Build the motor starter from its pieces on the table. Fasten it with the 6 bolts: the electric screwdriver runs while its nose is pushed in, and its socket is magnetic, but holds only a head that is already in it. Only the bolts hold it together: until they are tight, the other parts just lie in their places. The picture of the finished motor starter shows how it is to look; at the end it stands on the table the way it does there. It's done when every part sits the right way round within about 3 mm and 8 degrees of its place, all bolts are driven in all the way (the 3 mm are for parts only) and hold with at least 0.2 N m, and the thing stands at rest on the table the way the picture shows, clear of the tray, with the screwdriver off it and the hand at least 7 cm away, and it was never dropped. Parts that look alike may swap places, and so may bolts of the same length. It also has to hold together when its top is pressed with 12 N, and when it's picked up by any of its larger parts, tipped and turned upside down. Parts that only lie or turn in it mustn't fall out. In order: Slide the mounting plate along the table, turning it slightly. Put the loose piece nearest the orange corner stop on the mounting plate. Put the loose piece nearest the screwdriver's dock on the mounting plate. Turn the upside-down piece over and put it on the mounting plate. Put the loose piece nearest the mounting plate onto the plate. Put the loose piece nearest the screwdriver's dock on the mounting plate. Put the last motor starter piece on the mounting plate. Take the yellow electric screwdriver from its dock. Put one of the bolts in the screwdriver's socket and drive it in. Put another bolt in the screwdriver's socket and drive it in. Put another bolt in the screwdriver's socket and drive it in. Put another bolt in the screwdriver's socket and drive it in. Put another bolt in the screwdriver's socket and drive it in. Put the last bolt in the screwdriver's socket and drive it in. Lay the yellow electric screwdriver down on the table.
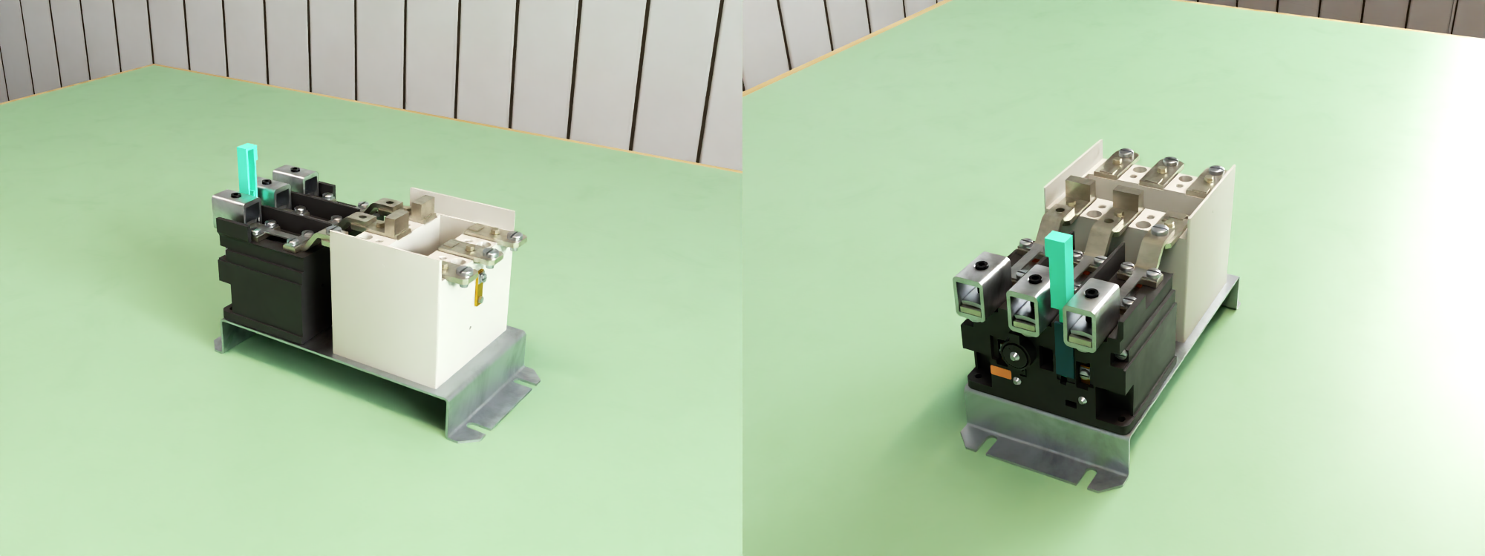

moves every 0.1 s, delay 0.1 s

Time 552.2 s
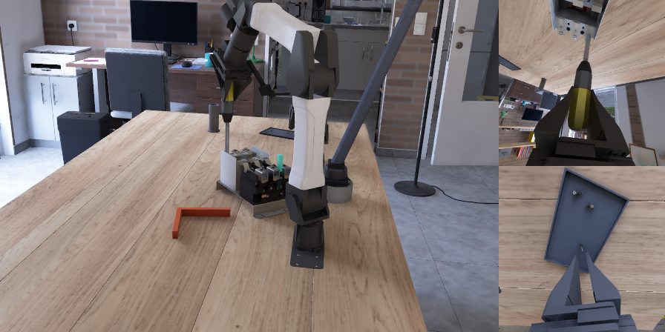C520 R545632739493600506486493599017 L488576582472581551416506446030

L515538477
hold
L515539478
hold
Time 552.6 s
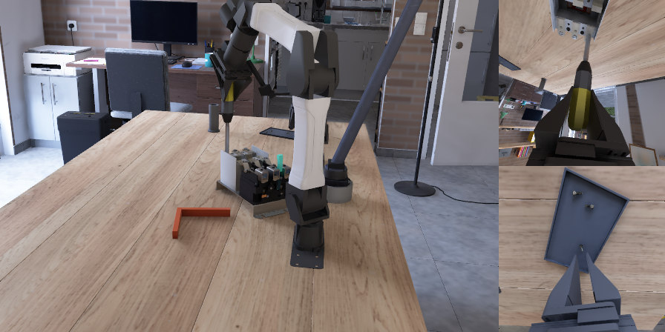C520 R545632739493600506486493599017 L488576582472581551416506446030

hold
L515538477
hold
hold
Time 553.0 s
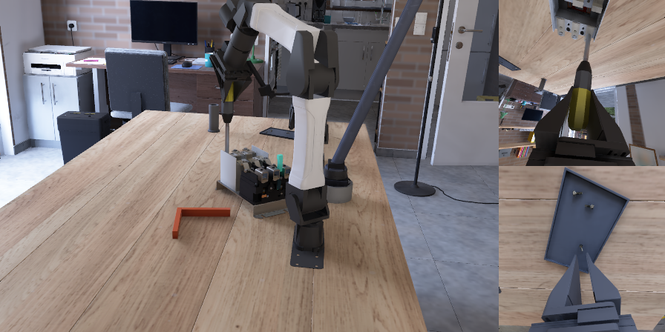C520 R545632739493600506486493599017 L488576582472581551416506446030

L515538477
hold
hold
L515538477
